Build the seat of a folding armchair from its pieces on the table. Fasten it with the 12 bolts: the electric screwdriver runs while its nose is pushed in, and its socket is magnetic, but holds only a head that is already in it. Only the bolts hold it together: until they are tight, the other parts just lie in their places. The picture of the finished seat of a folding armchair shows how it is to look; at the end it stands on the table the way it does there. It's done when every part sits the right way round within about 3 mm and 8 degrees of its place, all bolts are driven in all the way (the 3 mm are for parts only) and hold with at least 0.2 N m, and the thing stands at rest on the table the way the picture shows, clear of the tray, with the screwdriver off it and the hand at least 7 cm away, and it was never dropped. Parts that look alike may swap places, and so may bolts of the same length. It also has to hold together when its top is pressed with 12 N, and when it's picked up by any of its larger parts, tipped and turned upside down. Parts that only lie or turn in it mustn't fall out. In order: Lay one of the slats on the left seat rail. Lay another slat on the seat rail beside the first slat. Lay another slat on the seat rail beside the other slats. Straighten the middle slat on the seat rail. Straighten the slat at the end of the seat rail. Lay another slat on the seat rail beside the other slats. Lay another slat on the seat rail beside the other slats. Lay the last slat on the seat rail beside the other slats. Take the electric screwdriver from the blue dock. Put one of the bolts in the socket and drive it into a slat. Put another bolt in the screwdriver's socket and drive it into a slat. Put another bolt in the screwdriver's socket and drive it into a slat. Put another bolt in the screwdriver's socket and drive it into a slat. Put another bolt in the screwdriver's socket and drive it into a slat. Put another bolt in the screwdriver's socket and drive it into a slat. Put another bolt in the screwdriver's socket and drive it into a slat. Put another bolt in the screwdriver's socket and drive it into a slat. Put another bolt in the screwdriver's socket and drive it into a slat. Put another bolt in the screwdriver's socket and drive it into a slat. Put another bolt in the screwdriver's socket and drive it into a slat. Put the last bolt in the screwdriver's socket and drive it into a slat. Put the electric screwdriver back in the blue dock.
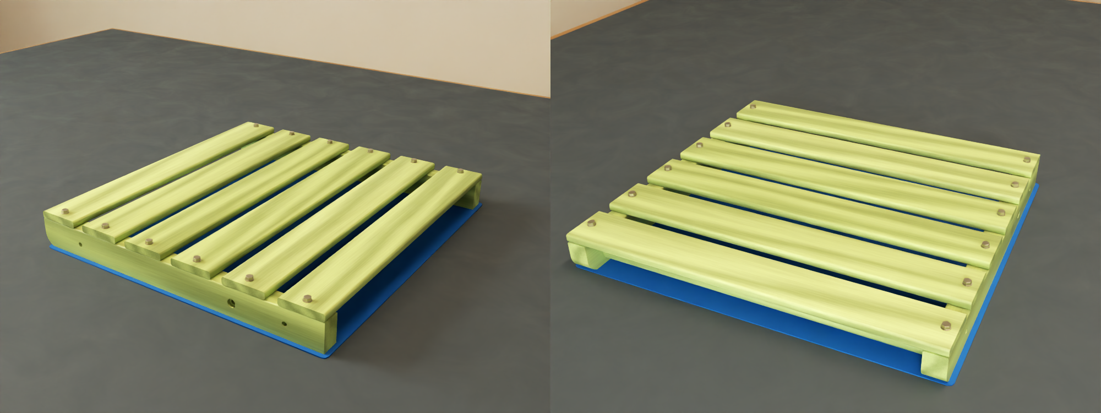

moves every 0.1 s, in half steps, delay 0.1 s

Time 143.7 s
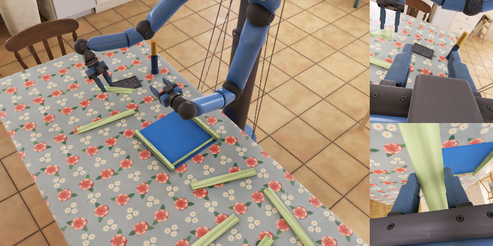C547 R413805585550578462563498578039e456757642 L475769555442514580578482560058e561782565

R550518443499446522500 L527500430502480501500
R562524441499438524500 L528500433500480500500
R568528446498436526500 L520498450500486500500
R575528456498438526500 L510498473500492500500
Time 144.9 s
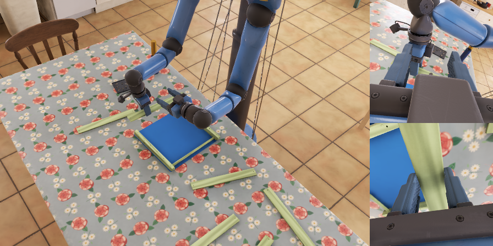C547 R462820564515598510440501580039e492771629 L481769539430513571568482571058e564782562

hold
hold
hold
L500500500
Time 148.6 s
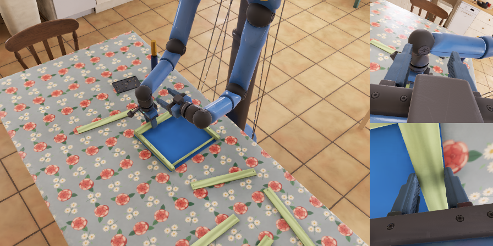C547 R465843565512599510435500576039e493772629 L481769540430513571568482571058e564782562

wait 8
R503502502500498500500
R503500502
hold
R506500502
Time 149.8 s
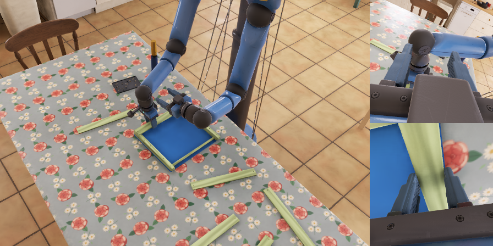C547 R465843565511599510435500576039e493772629 L481769539430513571568482571058e564782562

R505500504
R504500505500498500500
R500502503
R500502500
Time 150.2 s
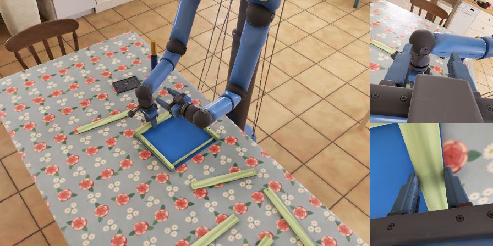C547 R465843565511599510434500576039e494772630 L481769539430513571568482571058e564782562

R500502497
R502502497
R503504500
R503504502
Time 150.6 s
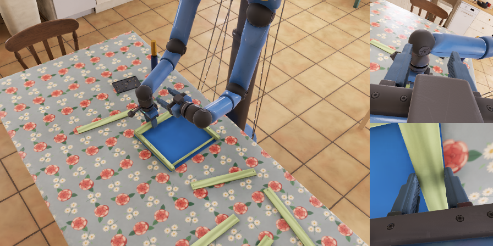C547 R465843565511599510434500575039e494772629 L481769540430513571568482571058e564782562

R499504504
R498504503
R497504500
R500504497
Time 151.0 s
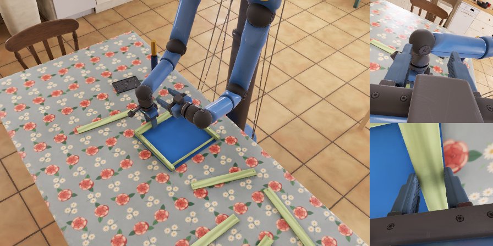C547 R465843565511599510434500575039e493772629 L482768540430513571568482571058e564782562

R501504498
R503506500
R500506503
R499506504
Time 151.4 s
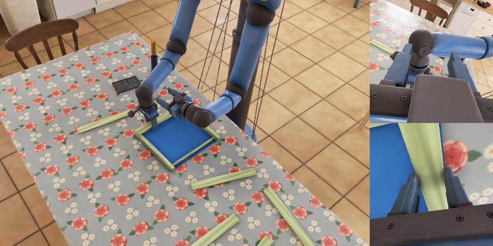C547 R465843565511599510434500575039e494772629 L481769540430513571568482571058e564782562

hold
R499508502
hold
hold
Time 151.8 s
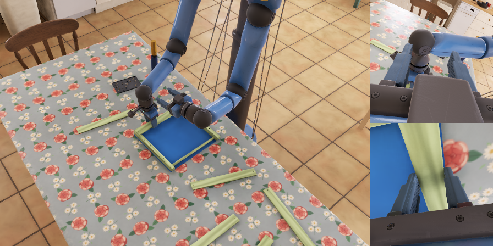C547 R465843565511599510434500575039e493772629 L481768540430513571568482571058e564782562

hold
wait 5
R499508502502500501514
R499508502502500501511
hold
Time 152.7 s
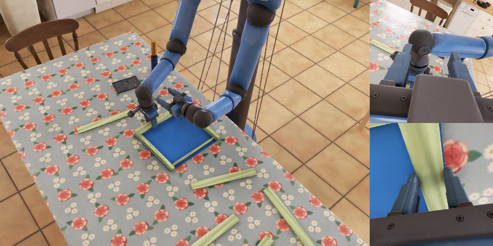C547 R465843565511599510434500575039e493772629 L481768540430513571568482571058e564782562

hold
hold
R500500500
hold
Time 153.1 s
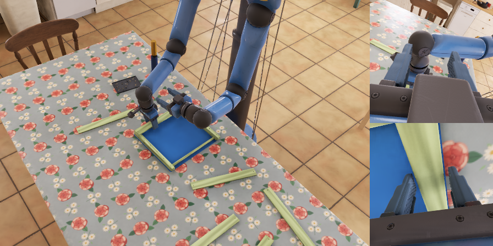C547 R465844565511599510434499575050e493772629 L481769539430513571568482571058e564782562

hold
hold
hold
hold
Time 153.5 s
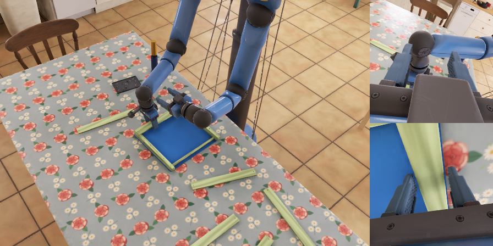C547 R465844565511599510434499575050e494772629 L481768540430513571568482571058e564782562

hold
hold
hold
hold
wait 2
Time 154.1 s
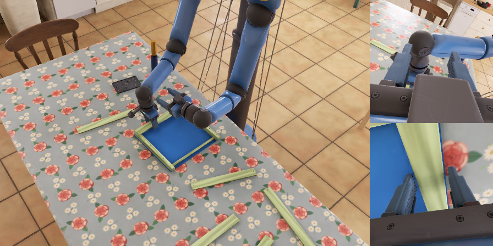C547 R465844565511599510434499575050e494772629 L481769540430513571568482571058e564782562

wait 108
R500492500
R500482500
R500468500
R500452503500504500500
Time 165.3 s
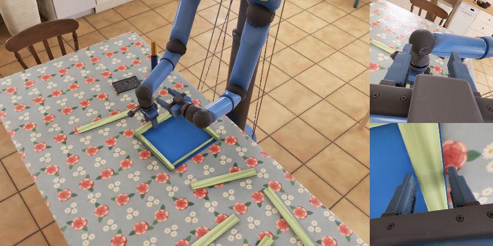C547 R465841565511599510434499575050e494773630 L481769539430513571568482571058e564782562

R492452507504520501508
R483468512510544503500
R478484516512558504500
R477494518512562504500
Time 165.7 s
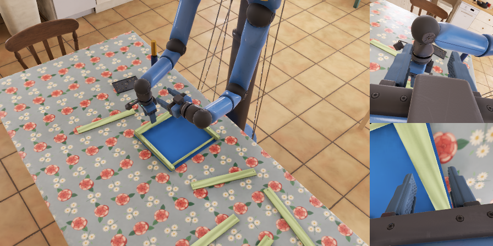C547 R463833567512599512453495588050e492773630 L481769540430513571568482571058e564782562

R475498516514564505500
R475500516515564504500
R474500518515564504500
R475500516515562506500
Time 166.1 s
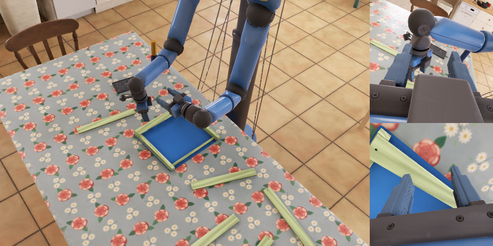C547 R457832571516598515500485599058e489771630 L481769540430513571568482571058e564782562

R477500518515562506500
R477500518515562506500
R475500516515562506500
R475500516517562508500
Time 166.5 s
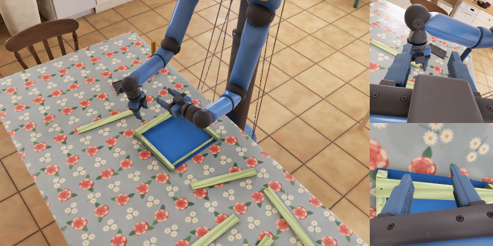C547 R452832574519597518547475585058e485769630 L481769540430513571568482571058e564782562

R477500518517562508500
R477500518517562508500
R477500518517562508500
R477500518518562509500
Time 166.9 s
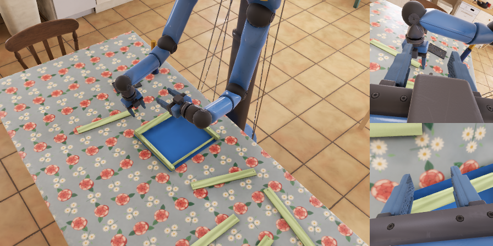C547 R446833578523595520581470550058e481767629 L481769539430513571568482571058e564782562

R477502518518562509500
R477502518518562509500
R478500516520562507500
R478498516520560507500
